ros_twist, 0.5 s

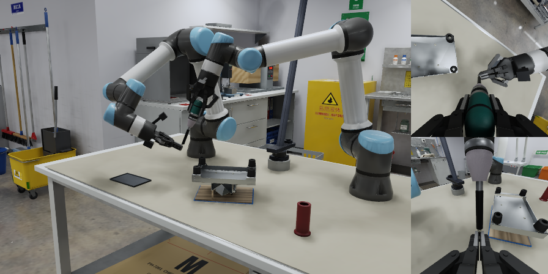R 453 -208 158, -63 62 -47, 71 71 0, 2. L 398 -152 303, 26 -26 -93, 42 -84 35, 35. Camera 1437 778 503, -74 -63 -22, -65 76 0

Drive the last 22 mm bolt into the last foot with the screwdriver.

right_twist: {linear: {x: 0.000, y: 0.000, z: 0.000}, angular: {x: 0.00, y: 0.00, z: 0.00}}
right_gripper: {position: 0.000}
left_twist: {linear: {x: 0.003, y: -0.001, z: -0.002}, angular: {x: 0.05, y: -0.05, z: -0.15}}
left_gripper: {position: 0.025}
